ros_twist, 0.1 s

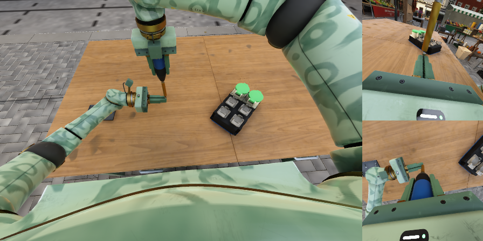R 488 33 270, 2 0 -100, 1 -100 0, 36. L 486 43 111, 0 -99 -11, -100 0 0, 3. Base. Camera 143 -6 560, 45 -4 -89, -9 -100 0

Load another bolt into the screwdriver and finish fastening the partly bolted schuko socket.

right_twist: {linear: {x: -0.004, y: 0.000, z: -0.040}, angular: {x: 0.00, y: 0.00, z: 0.00}}
right_gripper: {position: 0.026}
left_twist: {linear: {x: 0.006, y: 0.001, z: 0.007}, angular: {x: 0.00, y: 0.00, z: 0.00}}
left_gripper: {position: 0.000}
cmd_vel: {linear: {x: 0.000, y: 0.000}, angular: {z: 0.00}}
